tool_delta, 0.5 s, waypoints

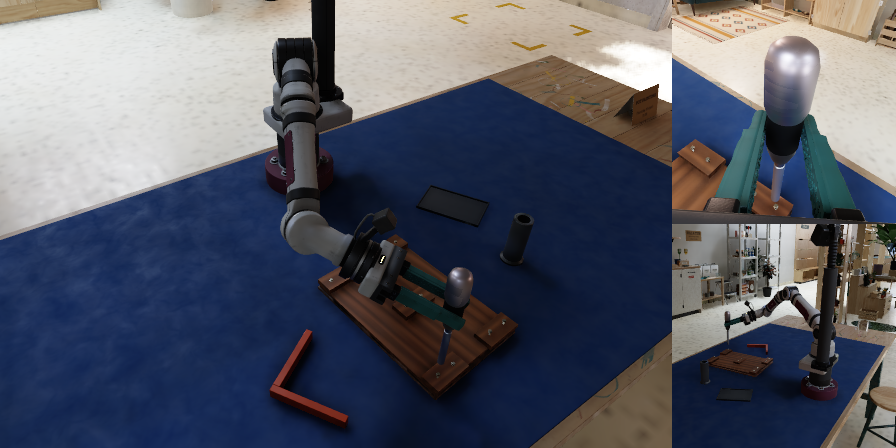R 174 551 458, 89 33 -33, -35 0 -94, 29. Camera 741, 0 65 76, 100 -1 0

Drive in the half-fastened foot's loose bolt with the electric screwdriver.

R485502506500500500471
